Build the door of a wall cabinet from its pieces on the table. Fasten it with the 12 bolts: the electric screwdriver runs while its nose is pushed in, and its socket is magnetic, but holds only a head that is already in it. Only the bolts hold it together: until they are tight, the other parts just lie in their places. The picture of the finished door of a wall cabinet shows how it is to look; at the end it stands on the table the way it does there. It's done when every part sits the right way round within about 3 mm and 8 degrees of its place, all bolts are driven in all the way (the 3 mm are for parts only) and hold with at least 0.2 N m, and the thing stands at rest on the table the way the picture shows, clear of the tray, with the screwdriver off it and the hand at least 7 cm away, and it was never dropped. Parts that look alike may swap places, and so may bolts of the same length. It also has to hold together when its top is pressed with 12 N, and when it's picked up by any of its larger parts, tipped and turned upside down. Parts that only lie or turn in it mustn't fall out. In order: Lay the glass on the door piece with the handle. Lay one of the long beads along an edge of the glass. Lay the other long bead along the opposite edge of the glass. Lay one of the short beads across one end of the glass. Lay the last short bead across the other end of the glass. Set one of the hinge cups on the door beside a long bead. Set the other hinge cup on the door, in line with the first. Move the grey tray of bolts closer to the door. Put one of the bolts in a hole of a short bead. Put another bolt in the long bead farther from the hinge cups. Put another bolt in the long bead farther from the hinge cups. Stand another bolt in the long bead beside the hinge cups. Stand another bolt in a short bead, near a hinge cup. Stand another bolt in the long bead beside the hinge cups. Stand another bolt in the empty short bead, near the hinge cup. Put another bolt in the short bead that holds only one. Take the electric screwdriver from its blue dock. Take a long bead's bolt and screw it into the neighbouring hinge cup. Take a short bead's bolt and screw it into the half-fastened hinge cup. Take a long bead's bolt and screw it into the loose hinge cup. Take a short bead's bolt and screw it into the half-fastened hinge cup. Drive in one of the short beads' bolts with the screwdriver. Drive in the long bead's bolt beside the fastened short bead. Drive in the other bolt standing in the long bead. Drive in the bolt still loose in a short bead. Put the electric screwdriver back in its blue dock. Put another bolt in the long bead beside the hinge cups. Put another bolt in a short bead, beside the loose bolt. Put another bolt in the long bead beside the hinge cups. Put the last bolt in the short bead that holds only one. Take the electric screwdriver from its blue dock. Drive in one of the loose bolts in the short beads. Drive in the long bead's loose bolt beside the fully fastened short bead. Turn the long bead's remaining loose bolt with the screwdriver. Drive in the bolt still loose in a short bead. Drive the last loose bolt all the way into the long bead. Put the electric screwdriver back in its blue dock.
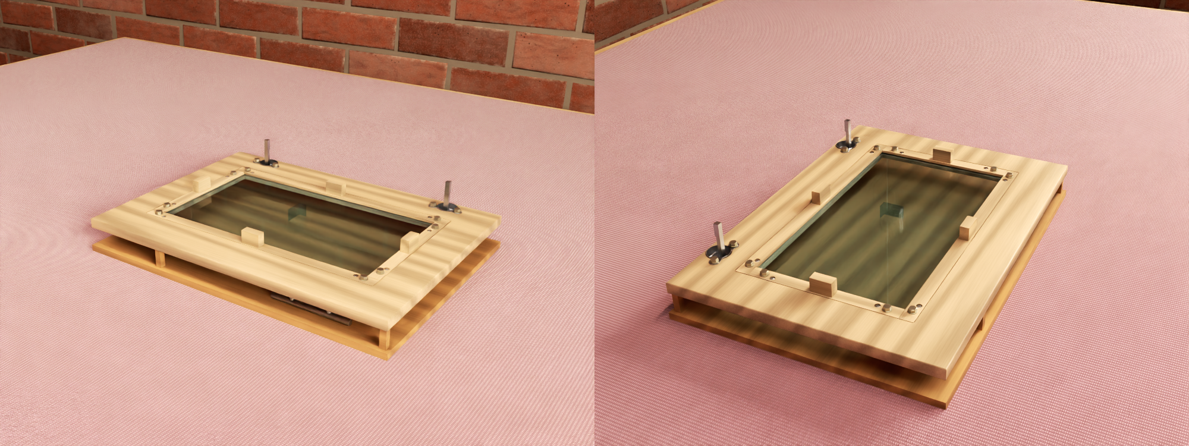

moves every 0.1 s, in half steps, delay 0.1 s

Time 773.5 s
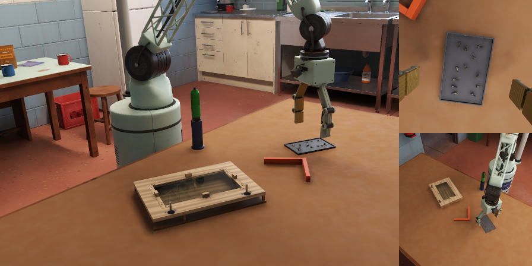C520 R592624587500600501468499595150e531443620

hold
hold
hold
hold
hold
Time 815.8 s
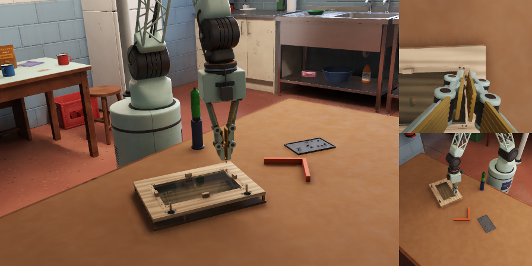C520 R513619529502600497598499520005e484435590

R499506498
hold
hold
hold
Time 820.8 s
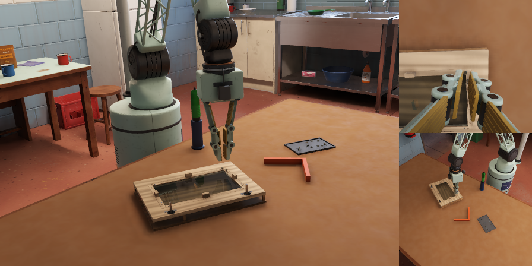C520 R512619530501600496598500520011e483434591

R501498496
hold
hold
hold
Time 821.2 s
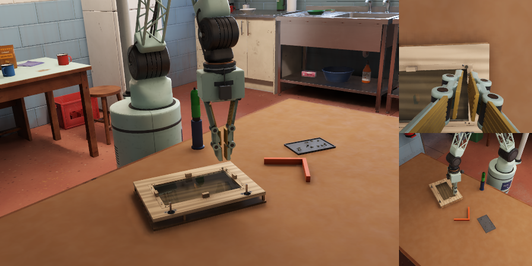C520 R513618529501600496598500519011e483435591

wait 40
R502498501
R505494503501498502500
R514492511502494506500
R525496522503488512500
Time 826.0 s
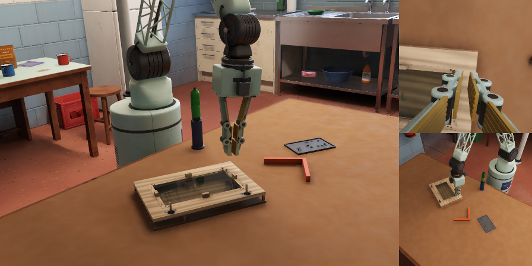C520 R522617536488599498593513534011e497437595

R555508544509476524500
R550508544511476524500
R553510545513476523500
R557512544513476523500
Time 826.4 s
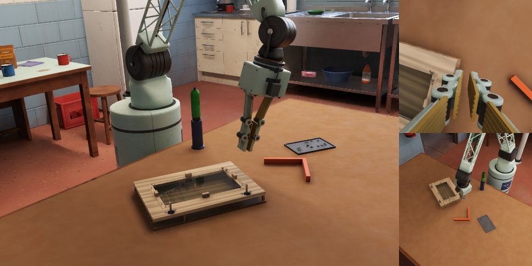C520 R534619546469595500581526552011e515443597

R561512545515476523500
R560512543516476525500
R559510543517478522500
R562510549517480522500
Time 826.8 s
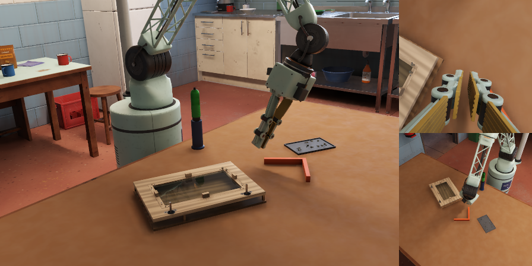C520 R545621554455589501567533566011e529451599

R562506549519480524500
R560506549519480524500
R555508544521482523500
R555510544521482523500
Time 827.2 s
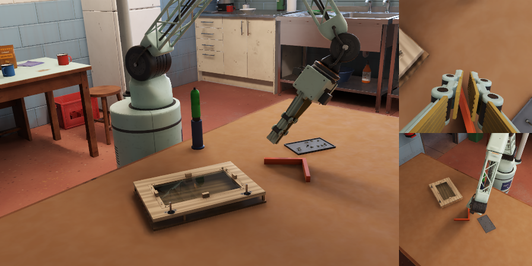C520 R560622566438578504547534581011e550466603

R555512544523482522500
R556512548523484522500
R556512548523484522500
R555512546524484524500
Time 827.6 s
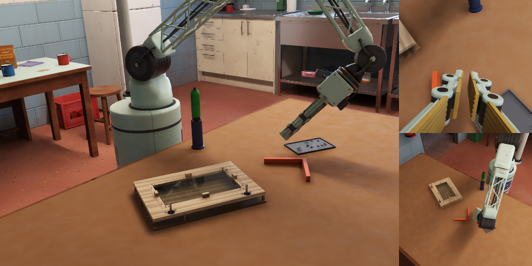C520 R571623574427568506533527590011e563477606

R555512546526486524500
R557514546526488524500
R557512546528488523500
R555516544528490523500
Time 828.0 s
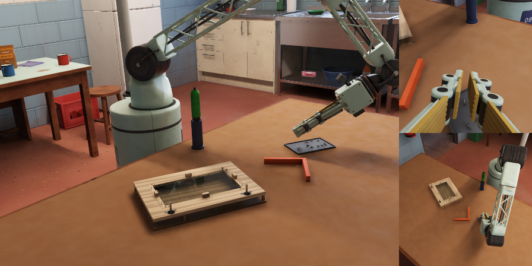C520 R585625586415552507516513598011e581499613

R546520537523492520500
R533530526517494516500
R517532514511498509500
R506528505
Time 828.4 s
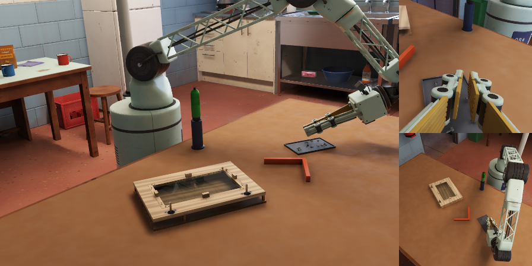C520 R594629592409541508509501600011e589513615

R499516502502502501500
hold
hold
hold
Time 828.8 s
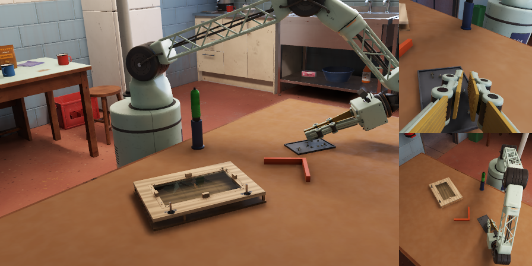C520 R594633593408538509509499600011e591518615

hold
hold
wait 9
R500504500
R499508502
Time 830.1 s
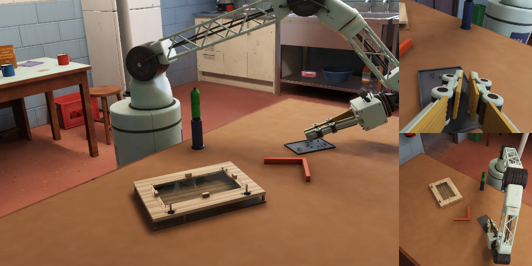C520 R594633593408539509510499600011e591518615

R499512502
R500512500
R500512500
R500508500
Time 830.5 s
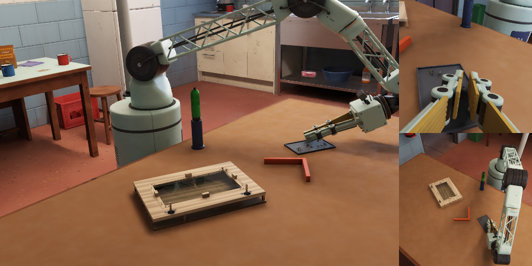C520 R594635593408538509510499600011e591520615

R500504500
R502502499
hold
hold
R500502500
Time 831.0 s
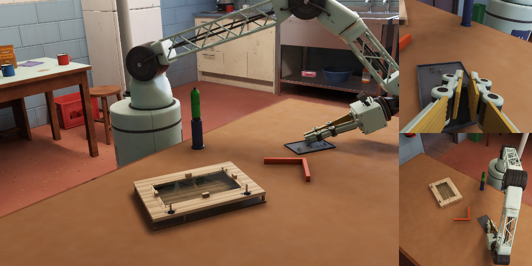C520 R594636593408538509510499600011e591521615

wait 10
R499500498
hold
hold
hold
hold
R500500500500500500495
R500500500500500500495
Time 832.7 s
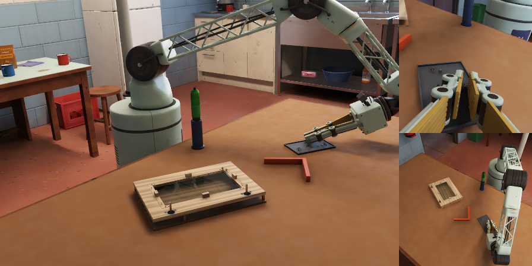C520 R594636593408539510510499600011e591521614

R500500500500500500495
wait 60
R498496501
R498486501
R490476495497500497500
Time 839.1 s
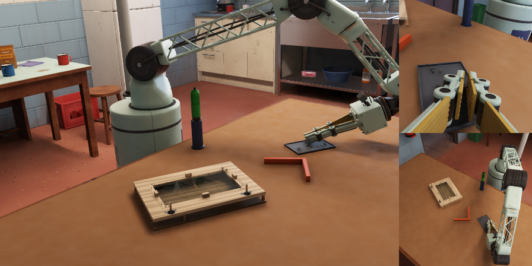C520 R594636593408538510510499600006e591520614

R477468484494502493500
R456464471489506491500
R440470459485508486500
R428474454482508482500
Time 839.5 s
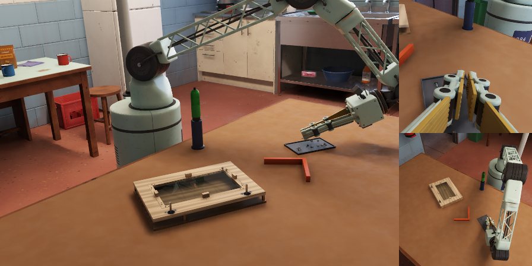C520 R589630590410542509511503599006e586510613

R423478452480510481500
R423480452479510479500
R421480450479510479500
R421482452479512479500
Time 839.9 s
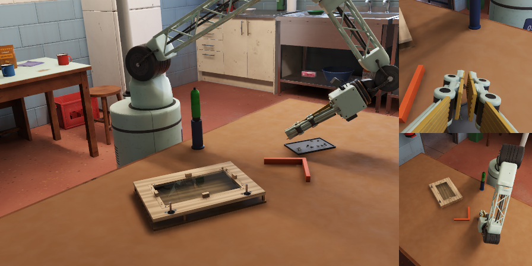C520 R573626580417554509520515597006e572490607

R425486451481512478500
R425486451481512478500
R425484451482512480500
R425484449482512480500
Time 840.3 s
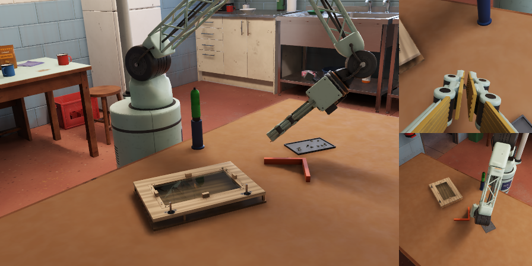C520 R556622569426567507532525592006e555472601

R424486447482514480500
R422490448484514480500
R422496448484514480500
R422494448484514480500
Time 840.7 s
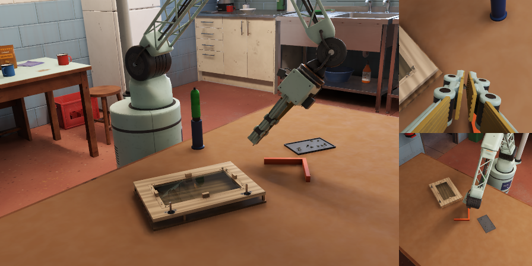C520 R537620557439579506547530583006e532455595

R422492448484516482500
R421490450484516482500
R419492451486516479500
R417490451486518479500
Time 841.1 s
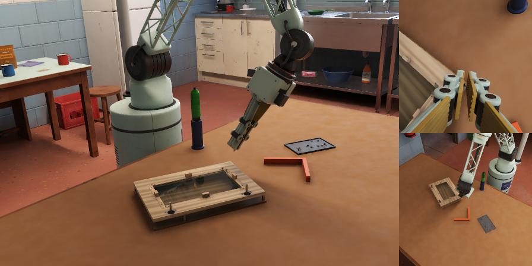C520 R522619547450586504560531574006e518448593

R416492448486518479500
R416494448486518479500
R418494447488520481500
R421496444488520481500
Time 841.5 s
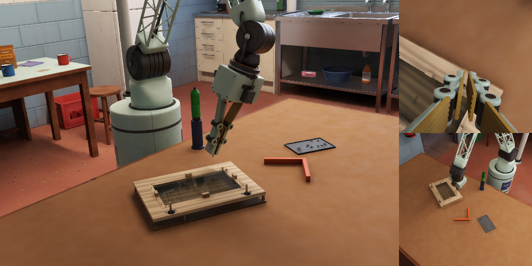C520 R504617536465594502574526562006e497439590

R421498442489520478500
R419500444489520478500
R416500448490520480500
R416500449492520481500
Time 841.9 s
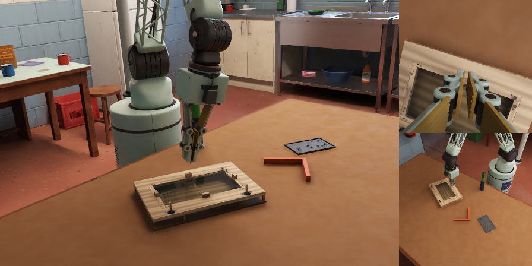C520 R484617523483599500588515546006e473435586

R415502450492520481500
R419506451493520483500
R432510459494516485500
R451514468497512488500
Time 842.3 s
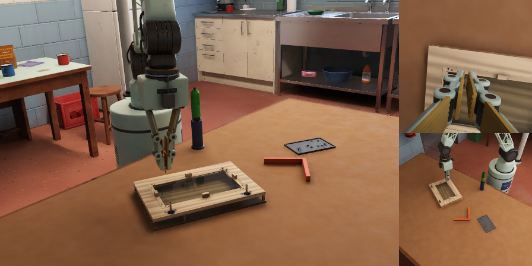C520 R469617514497600498594504533006e461435582

R474514483
R490512493498502501500
hold
hold
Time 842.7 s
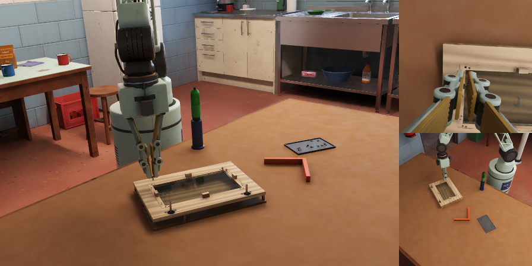C520 R462620509503600497596498528006e454437578

hold
hold
hold
hold
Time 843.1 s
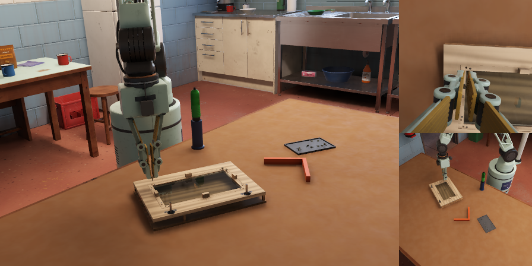C520 R462620510502600496596499528006e454437578

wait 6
R499502502
R497504511
R494506521
R491510528
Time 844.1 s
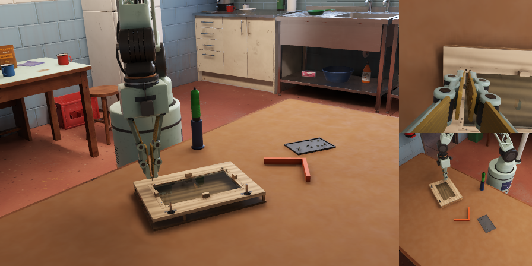C520 R461621512502600496596499528006e454437579

R491516528
R494522516
R497524505500500500500
R499518498
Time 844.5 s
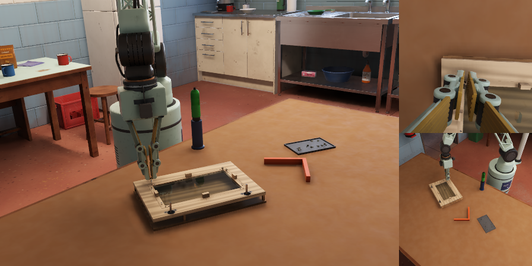C520 R460625516502600496596499528006e453437579

R502510499
R502508499
R502508499
R500508500
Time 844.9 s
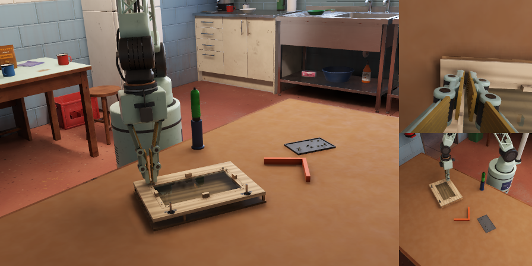C520 R460627515502600496596499527006e454438576

R500510500
hold
hold
hold
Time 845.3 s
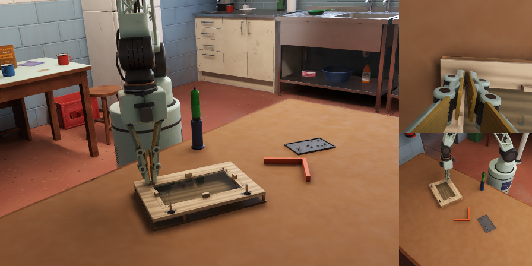C520 R460627515502600496596499527006e454438576

hold
hold
hold
R500508500
R501506502
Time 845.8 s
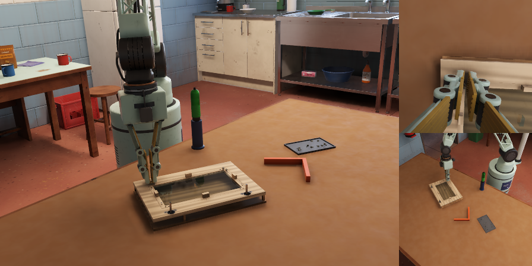C520 R460627515502600496596499527006e454438576

R499504502
hold
hold
R501502502
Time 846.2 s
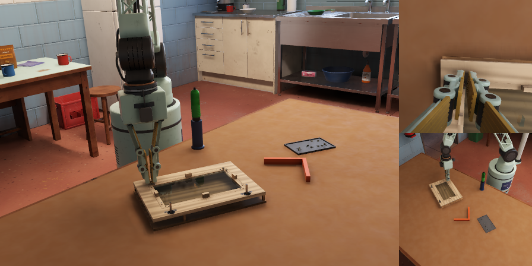C520 R460627515502600496596499528006e453438577

R502502501
R504502499
hold
R499498498
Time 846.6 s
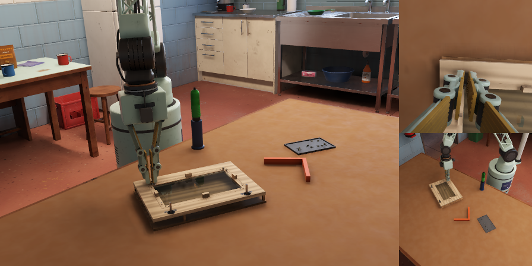C520 R460627515502600496596499528006e454439576

R498500499
R496500499
hold
R496500501
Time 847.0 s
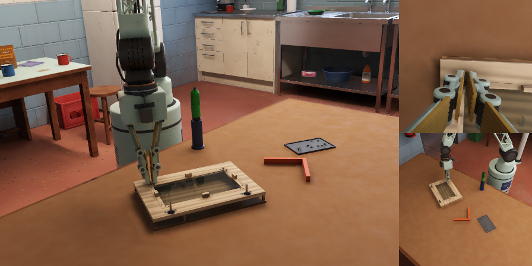C520 R460627515502600496596499528006e453439576

R498502501
R500504500
R502506499
hold
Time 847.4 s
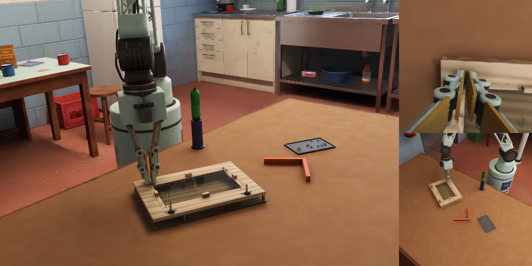C520 R459627515502600496596499528006e453439576

hold
hold
hold
hold
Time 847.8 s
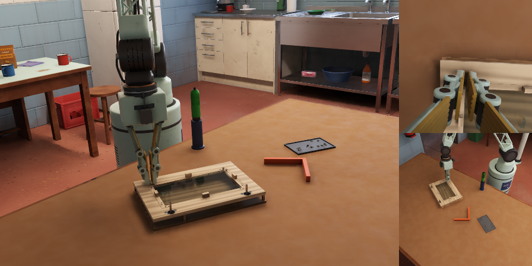C520 R460628515502600496596499528006e453439575

hold
R500502500
R500502500500500500504
hold
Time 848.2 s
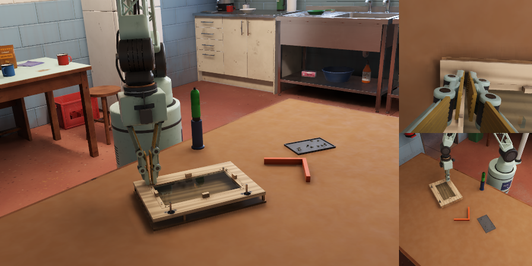C520 R460628515502600496596499528006e453439575

hold
hold
hold
hold
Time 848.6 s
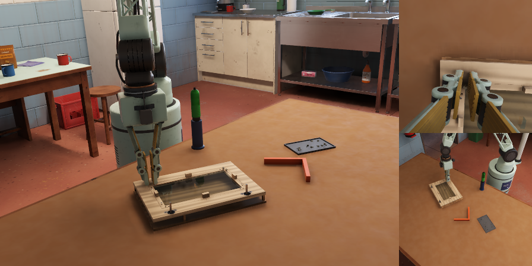C520 R460628515502600496596499528010e453439575

hold
R500496500
R501490502
R500480500
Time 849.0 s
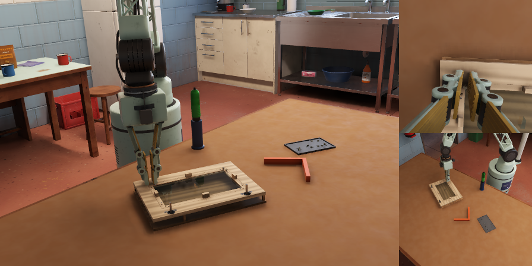C520 R460628515502600496596499528010e453439576

R499472498
R503468489
R508472477
R509480468
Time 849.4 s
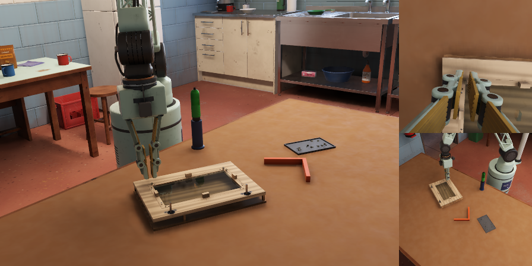C520 R460621514502600496596499528010e453436580

R507486469
R506492479
hold
hold
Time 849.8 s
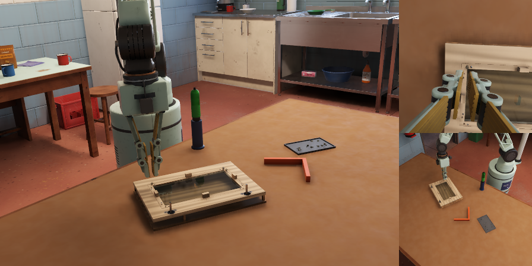C520 R462618509502600497596499528010e454437579

R498500501
hold
hold
hold
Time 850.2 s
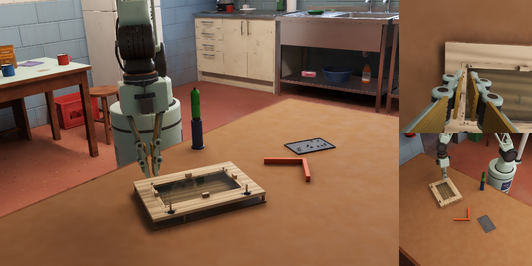C520 R462619508502600496596499528010e454437579

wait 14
R502498501
R505494503
R515490508500502500497
R535490519500506500500
R555494530500506500500
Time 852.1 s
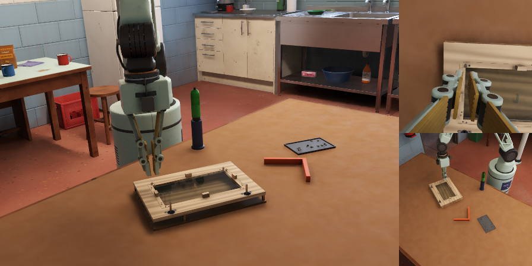C520 R464617510502600496596499526009e456435582

R572500539498508501500
R579506543498510501500
R582510547499508498500
R582512545499508498500
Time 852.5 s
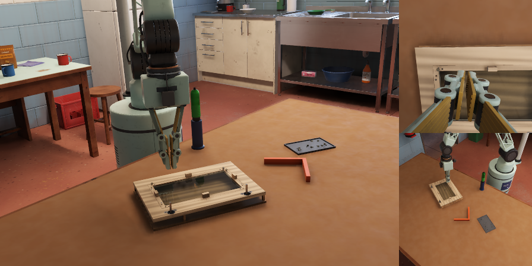C520 R479617518500600494598501520004e466433587

R583512549501510498500
R584510551501510498500
R579508550501510496500
R579506548501508496500
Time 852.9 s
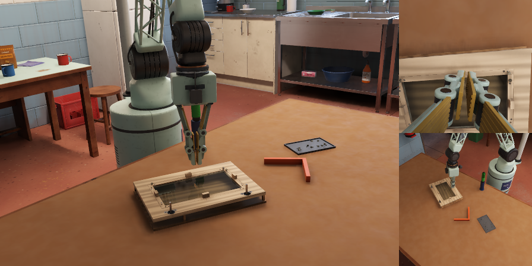C520 R497620528499600493599502513004e477433591

R579508550501508498500
R584508552501510498500
R584508552501510496500
R582508551501508496500
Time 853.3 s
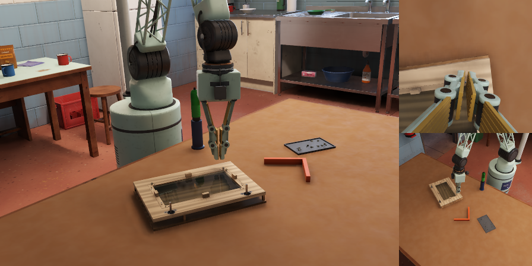C520 R512621538498600492600503506004e486433595

R581508549501508496500
R583506549501510498500
R583504549501510498500
R585506548501508496500
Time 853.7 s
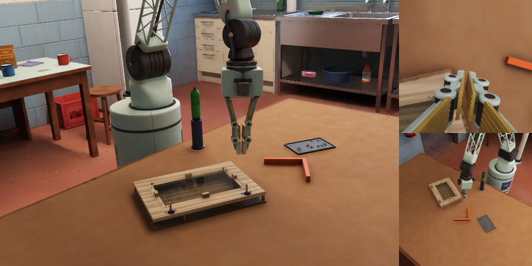C520 R532622549497600491600503498004e501434602

R585508548501508496500
R587510548501510496500
R586510546501510496500
R584508544501510496500
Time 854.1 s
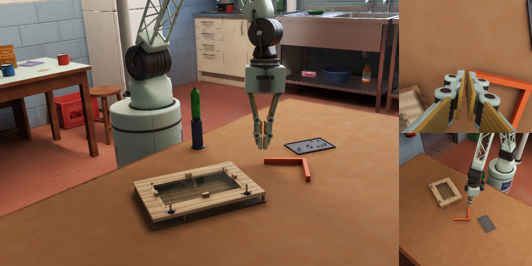C520 R548624558497599489600502492004e510436607

R581508547503508497500
R581508549501508496500
R583508549501510496500
R583506549501510496500
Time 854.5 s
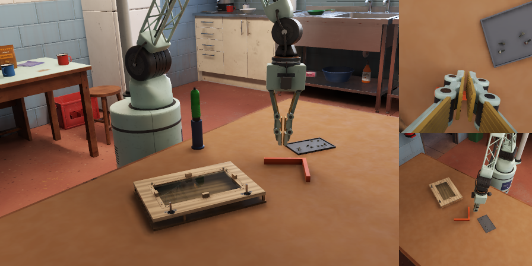C520 R566625568496599489599502485004e521439613

R582506547501508498500
R581506549501508498500
R583508549501510496500
R578508546501510496500
